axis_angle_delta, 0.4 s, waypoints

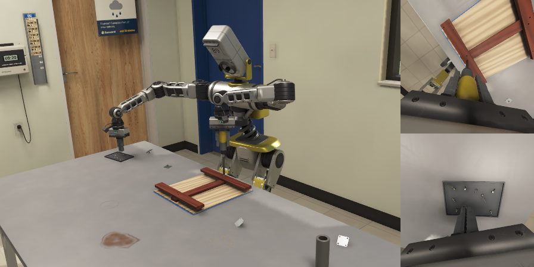R 377 -574 807, 0 6 -100, 25 -97 -6, 2. L 323 122 950, 1 0 -100, 58 -82 0, 34. Base. Camera 1685 1253 1529, -70 -65 -29, -67 74 -5

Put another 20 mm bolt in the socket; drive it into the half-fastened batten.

right position: 1.4 11.5 1.9; rotation: 0.74 -0.13 0.66 22.3; gripper: 0.0
left position: 1.9 -2.2 5.1; rotation: 0.00 -0.01 -1.00 6.7; gripper: 2.5
base: 0.0 0.0 0.0
